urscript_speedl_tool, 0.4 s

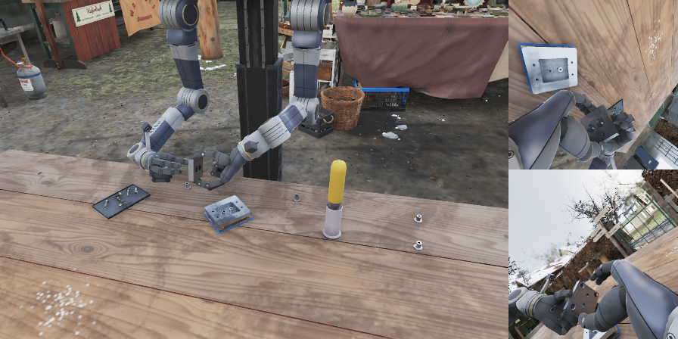R -222 524 860, 96 0 -27, -25 -34 -91, 63, tips 14 9 124, 23 86 125, 6 86 125, -10 43 56, -22 42 51. L -176 527 849, -97 0 23, 8 -94 33, 55, tips 15 -14 124, 23 -83 125, 6 -83 125, -10 -43 56, -22 -41 51. Base. Camera 662, -2 54 84, 100 4 0

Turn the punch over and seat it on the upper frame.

speedl(in_tool([-0.022, 0.005, -0.057, 0.07, -0.32, 0.12]), a=5) # right
rq_move(34) # right
set_thumb([-0.001, -0.024, 0.000]) # right
set_index([0.001, 0.017, 0.000]) # right
set_middle([0.003, 0.019, 0.000]) # right
set_ring([0.000, -0.007, 0.017]) # right
set_little([-0.001, -0.002, 0.015]) # right
speedl(in_tool([0.008, -0.011, -0.049, 0.46, -0.30, 0.12]), a=5) # left
rq_move(149) # left
set_thumb([0.000, 0.000, 0.000]) # left
set_index([0.000, 0.000, 0.000]) # left
set_middle([0.000, 0.000, 0.000]) # left
set_ring([0.000, 0.000, 0.000]) # left
set_little([0.000, 0.000, 0.000]) # left
set_base([0.000, 0.000, 0.000])
